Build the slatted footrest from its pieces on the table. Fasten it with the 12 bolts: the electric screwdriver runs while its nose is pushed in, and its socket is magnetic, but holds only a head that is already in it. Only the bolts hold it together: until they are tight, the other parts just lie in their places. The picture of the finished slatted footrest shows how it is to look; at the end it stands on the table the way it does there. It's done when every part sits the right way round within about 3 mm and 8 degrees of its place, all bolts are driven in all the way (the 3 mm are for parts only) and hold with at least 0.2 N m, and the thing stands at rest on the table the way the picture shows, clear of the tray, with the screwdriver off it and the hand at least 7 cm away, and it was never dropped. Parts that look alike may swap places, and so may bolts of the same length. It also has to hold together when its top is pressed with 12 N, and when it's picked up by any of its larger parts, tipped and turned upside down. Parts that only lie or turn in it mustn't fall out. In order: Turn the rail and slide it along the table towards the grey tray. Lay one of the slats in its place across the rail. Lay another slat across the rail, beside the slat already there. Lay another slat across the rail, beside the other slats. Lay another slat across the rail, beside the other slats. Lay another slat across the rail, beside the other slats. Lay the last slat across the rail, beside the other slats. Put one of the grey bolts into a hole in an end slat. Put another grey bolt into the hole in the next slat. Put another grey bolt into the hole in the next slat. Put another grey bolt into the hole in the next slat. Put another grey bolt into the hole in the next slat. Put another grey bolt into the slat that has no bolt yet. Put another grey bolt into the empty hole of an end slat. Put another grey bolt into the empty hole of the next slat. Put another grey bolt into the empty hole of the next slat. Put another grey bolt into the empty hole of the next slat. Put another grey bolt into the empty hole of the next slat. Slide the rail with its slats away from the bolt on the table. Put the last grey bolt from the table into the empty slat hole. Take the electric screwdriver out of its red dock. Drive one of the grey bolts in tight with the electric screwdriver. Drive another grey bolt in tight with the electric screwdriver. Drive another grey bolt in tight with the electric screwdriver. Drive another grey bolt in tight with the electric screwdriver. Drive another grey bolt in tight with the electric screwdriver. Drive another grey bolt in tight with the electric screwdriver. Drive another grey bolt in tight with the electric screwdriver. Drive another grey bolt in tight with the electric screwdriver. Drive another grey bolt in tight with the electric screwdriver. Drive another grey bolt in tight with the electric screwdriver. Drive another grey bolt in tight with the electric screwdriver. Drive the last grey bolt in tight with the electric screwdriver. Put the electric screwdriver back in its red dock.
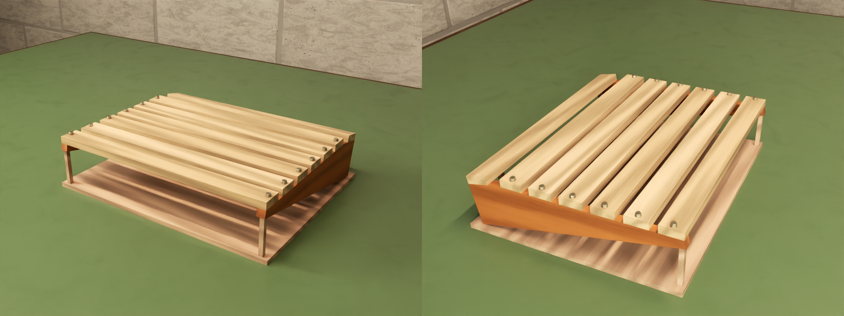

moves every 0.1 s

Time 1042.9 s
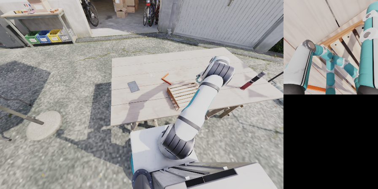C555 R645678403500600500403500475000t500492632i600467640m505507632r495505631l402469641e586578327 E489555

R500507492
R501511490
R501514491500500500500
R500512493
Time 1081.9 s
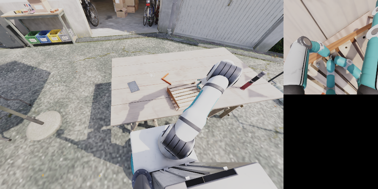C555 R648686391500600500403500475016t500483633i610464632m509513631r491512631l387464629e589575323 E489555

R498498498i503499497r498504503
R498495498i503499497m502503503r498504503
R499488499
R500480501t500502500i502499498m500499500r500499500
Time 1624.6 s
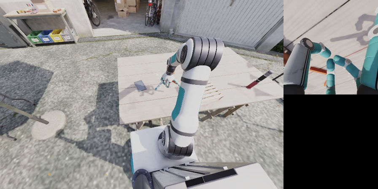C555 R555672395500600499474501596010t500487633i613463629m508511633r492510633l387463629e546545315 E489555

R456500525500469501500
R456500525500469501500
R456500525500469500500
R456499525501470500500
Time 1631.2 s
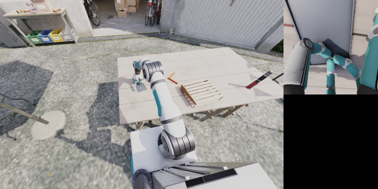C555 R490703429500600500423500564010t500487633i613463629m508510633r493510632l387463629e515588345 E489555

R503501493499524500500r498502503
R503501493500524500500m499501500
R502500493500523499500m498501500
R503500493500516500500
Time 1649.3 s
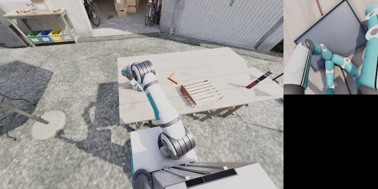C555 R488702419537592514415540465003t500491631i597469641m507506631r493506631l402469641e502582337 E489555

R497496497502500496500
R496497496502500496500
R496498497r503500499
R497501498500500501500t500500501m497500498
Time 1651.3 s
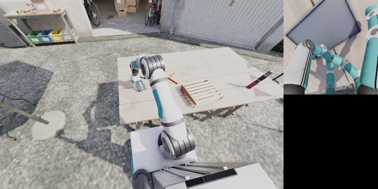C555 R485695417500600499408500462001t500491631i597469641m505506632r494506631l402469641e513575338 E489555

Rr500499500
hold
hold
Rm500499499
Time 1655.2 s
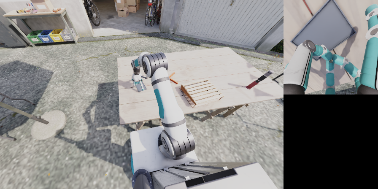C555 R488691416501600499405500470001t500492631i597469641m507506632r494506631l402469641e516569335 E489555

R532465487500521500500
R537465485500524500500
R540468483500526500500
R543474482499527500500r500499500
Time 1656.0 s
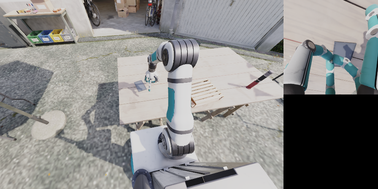C555 R524671401499600500413500550001t500492631i597469641m506506632r494506631l402469641e533548319 E489555

R551499480499533499500
R550498479499534499500
R549498478500534500500
R550499477500534500500m498499499
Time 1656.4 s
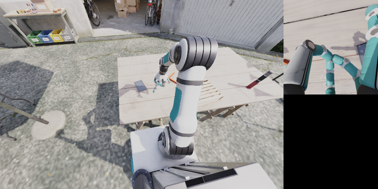C555 R545671392499600500448500586001t500492631i597469641m506506632r494506631l402469641e541544313 E489555

R550499478500533499500
R550498479500533499500
R549497479500533499500t500501500
R549498478499534500500
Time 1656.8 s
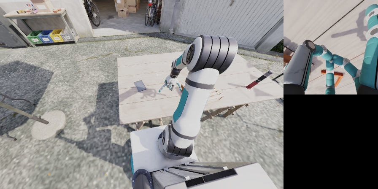C555 R563670384500600500489500599000t500492631i597469641m506506632r494506632l402469641e548541307 E489555

R549499478500534500500
R549500478500534499500r500498500
R549501478500533499500
R549501479499533500500
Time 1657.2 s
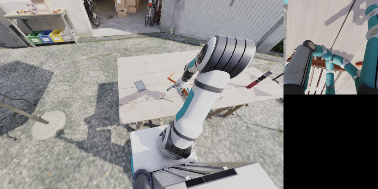C555 R586670374500600500544500590000t500492631i597469641m506506632r493505632l402469641e555540304 E489555

R549501479499534500500t500502499
R549502480500533499500
R548506479500532499500m499498499r501499500
R545509480500530499500
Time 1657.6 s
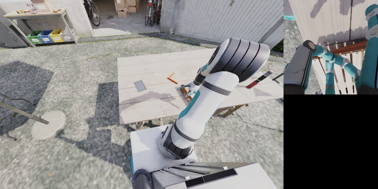C555 R607672365499600500581501558000t500493631i597469641m506506632r494505632l402469641e564542302 E489555

R539511483500526499500m498498498
R530511486500521499500r501499499
R521510490500514499500
R513506495500508499500
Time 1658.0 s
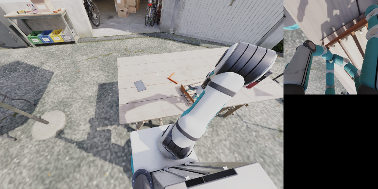C555 R620677359500600500595500530000t500493632i597469641m506506632r494505632l402469641e571545303 E489555

hold
R500500498500501500500
hold
hold
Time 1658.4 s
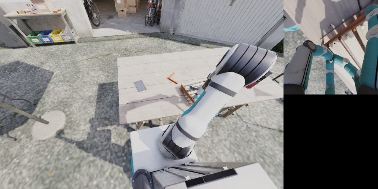C555 R621678359500600500596500527000t500493632i597469641m506506632r494505632l402469641e572546303 E489555

hold
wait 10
R499501500
R497505503
R496509505
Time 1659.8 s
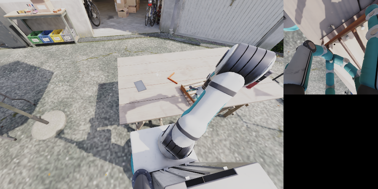C555 R621679359500600500596500527000t500493632i597469641m506506632r494505632l402469641e572546304 E489555

R495512507
R496513506
R497510504
R499505501
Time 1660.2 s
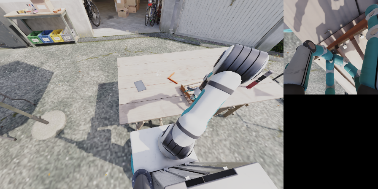C555 R619684362500600500596500527000t500493632i597469641m506506632r494505632l402469641e574549307 E489555

hold
R500500499
hold
Rm498497498
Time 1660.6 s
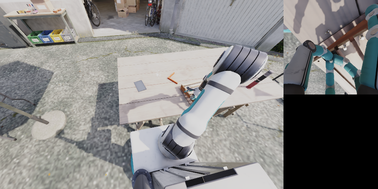C555 R619685362500600500596500527000t500493632i597469641m506506632r494505632l402469641e574549308 E489555

hold
hold
hold
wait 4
R499500499
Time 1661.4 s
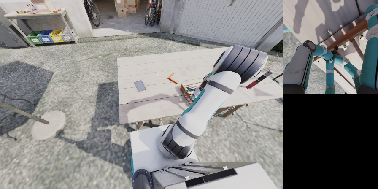C555 R619685362500600500596500527000t500493632i597469641m506505632r494505632l402469641e574549308 E489555

R499501499
R499503500
R499503500t500502498
hold
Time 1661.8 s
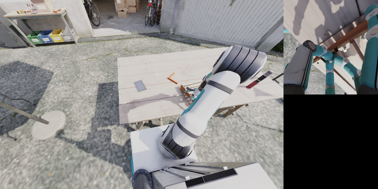C555 R619686362500600500596500527000t500493631i597469641m506505632r494505632l402469641e574550308 E489555

Rm499498498
hold
hold
R500500499
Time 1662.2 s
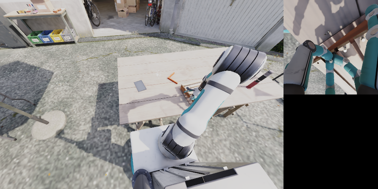C555 R619686362500600500596500527000t500493631i597469641m506505632r494505632l402469641e574550308 E489555

hold
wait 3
Rt500501499m499499499r501500500
Rt500501500m499500500r501500500
Rt500499500m500501500r500501500
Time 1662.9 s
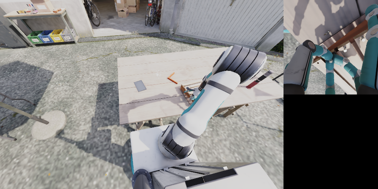C555 R619686362500600500596500527000t500492631i597469641m506505632r494505632l402469641e574550308 E489555

Rm501501500r499501500
Rt500499499r499501500
Rt500499499m501502500r499502500
Rt500495500m503504501r497504501
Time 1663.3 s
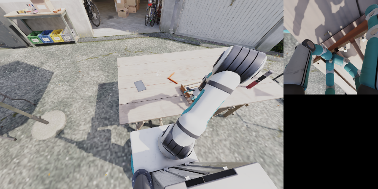C555 R619686362500600500596500527002t500491631i597469641m506506631r493506631l402469641e574550308 E489555

Rt500492501i507498496m505508501r496507501l493498495
Rt500494501i510497494m505509501l489496492
Rt500497501i510496493m504509501r498505501l489496491
Ri509497493m503507502r499504502l491497493
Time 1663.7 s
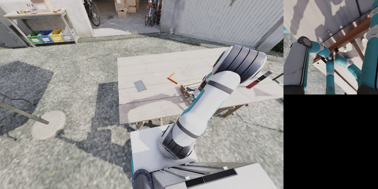C555 R619686362500600500596500527017t500484632i606466635m511514631r490512631l393466634e574550308 E489555

Ri506498494
R500499499i505498496m501502502r500503502l497499497
R500497499m500501502l499499499
R500492499i503499497
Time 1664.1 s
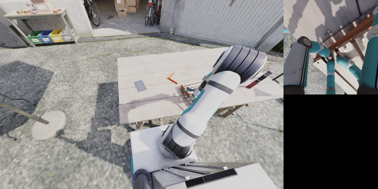C555 R619686362500600500596500527021t500484632i611464631m512517633r490514633l388464630e574549308 E489555

R499485499m498498500r499500500
R499478495t500501500i501500499m498497499r501498499
R500472485m499498499r500498499
R501473480t500502499i497501503m499497498r502497498l502501501
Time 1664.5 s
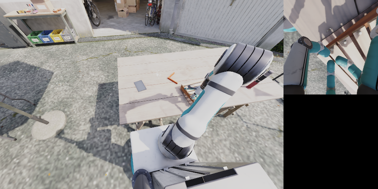C555 R619677359500600500596500527018t500484632i613463629m510515633r490514633l387463629e571545303 E489555

R500484487t500503498i494502505r502497498l504502504
Ri494502505l505502505
R500500500i494502505m499499499l506502505
Rt500501500i494502505
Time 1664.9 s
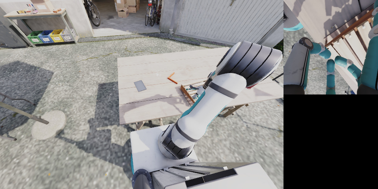C555 R619674357500600500596500527013t500487631i607465634m510513631r492511631l392465634e569543300 E489555

R500499499i494502505l504501503
Rl505501503
Rt500498502i509497492m499499502r499501502l492497493
Ri508497493
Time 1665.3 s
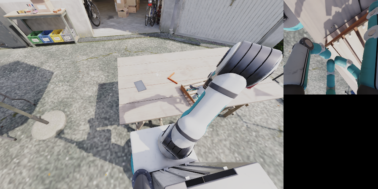C555 R619674356500600500596500527012t500487631i603467638m509513632r492511631l396466637e569543300 E489555

Ri508497493m500499501
Ri505498496
Rt500499500
hold
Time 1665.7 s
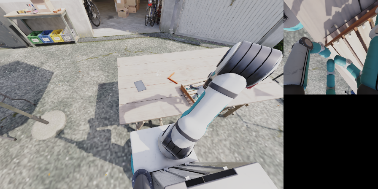C555 R619674357500600500596500527013t500485633i612463630m509512633r491512633l388463630e569543300 E489555

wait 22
Rt500499501m501502501r499502501
Rt500488508m508511509r493510507
Rt500463517m520528518r477532518
Rt500445516m535548515r466547516
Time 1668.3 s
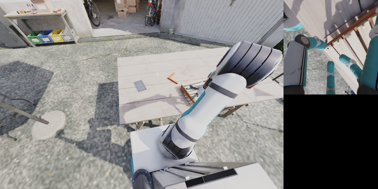C555 R619674357500600500596500527058t500462646i613463629m521529647r478530647l388463629e569543300 E489555

Rt500446507m534548506r465548506
Rt500464499m521530499r476533497
Rt500479496m511516496r487517495
Rt500489497m506508497r495507497
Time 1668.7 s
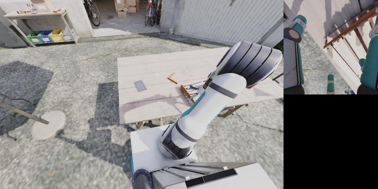C555 R619674357500600500596500527156t500414648i613463629m549568649r449571648l388463629e569543300 E489555

Rt500497499
Rt500499499
Rt500499499
hold
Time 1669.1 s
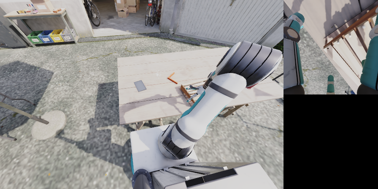C555 R619674357500600500596500527158t500411647i613463629m552572647r448572647l388463629e569543300 E489555

R500499500500497500500t500504500m499498500r502498500
R499499501500492499500t500509500m497495499r504495500
R499499503500485498500t500511500m495493499r505492500
R499498506500475497500t500510500m494492500r506491500
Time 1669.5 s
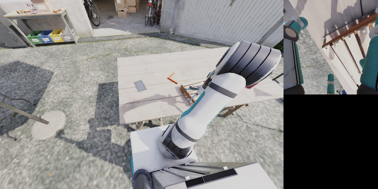C555 R619674358502600500591498542145t500421647i613463629m548566647r452565647l388463629e569543300 E489555

R499498509500466496500t500507500m494492500r506491500
R498498511500459495500t500506500m494491500r506492500
R498497511499455494500t500505500m493491500r507491500
R499496511498453493500t500505500m493491500r507491500
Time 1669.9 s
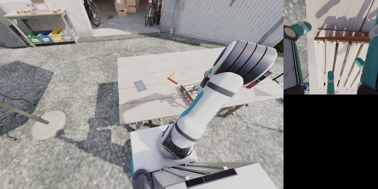C555 R619673362508600502557494582125t500428647i613463629m542557647r459556647l388463629e567543301 E489555

R498497512497453493500t500506500m493491500r507491500
R498497512496454493500t500507500m497496500r503497500
R498497512494454493500t500508500m497496500r503496500
R499497512494454493500t500508500m498497500
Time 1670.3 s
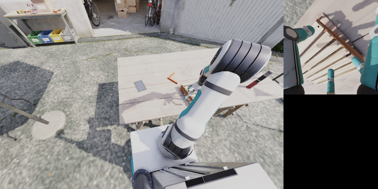C555 R619672368517599503482500598106t500438647i613463629m536549647r465549647l388463629e565542303 E489555

R500497512493454493500t500498500i499501501l500500501
R500497512492454492500t500500499i497501503m497495500r503495500l505502504
R499497512492454492500t500501500i494502505m497496500l506502505
R498497511491454492500i494502505l506502505
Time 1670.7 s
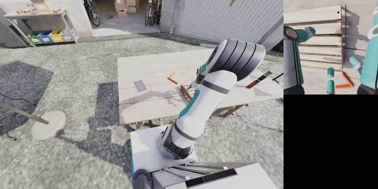C555 R619671373523597505430513570099t500438646i610464632m533545647r467545647l393465634e563543305 E489555

R499497511490455491500t500504500i503499497m501502500r498502500l498499498
R499497511489455491500t500502500l494498495
R498497510489458492500
R499498509489463492500
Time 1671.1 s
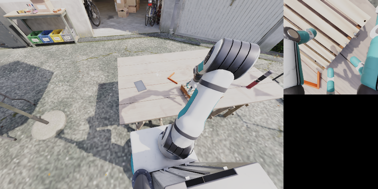C555 R619670378530595508405529511099t500442647i612464630m533546647r466546647l393465634e562543306 E489555

R499498507491470493500l496499497
R499498505494479495500l496499496
R500498502497488498500
R500499500499495499500
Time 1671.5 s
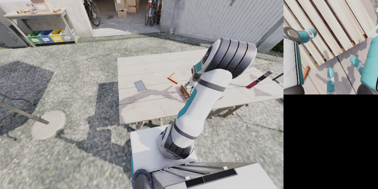C555 R619669381534594509410535475100t500442647i613463629m534547647r466546647l388464630e561544307 E489555

R500499499
hold
hold
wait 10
R500501499
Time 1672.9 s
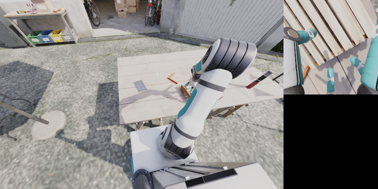C555 R619669381535593509410536475100t500442647i613463629m534547647r466546647l388463629e561544307 E489555

R500504499
R500508500
R499512500
R499515500
